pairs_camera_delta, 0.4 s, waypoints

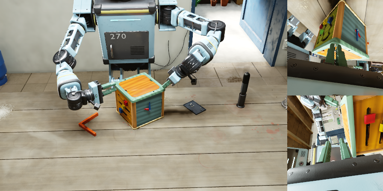R -152 -44 1480, 84 -33 43, 3 82 58, 24. L 114 -54 1532, -54 47 70, -48 51 -71, 6. Base. Camera 1049, -2 -82 -57

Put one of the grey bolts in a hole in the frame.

R: position x=+0 y=+0 z=+0 | L: position x=-1 y=+2 z=+1 rotation rx=+0.1 ry=+0.0 rz=+0.0 grip=-6 | base forward=+0 left=+0 turn_left=+0.0
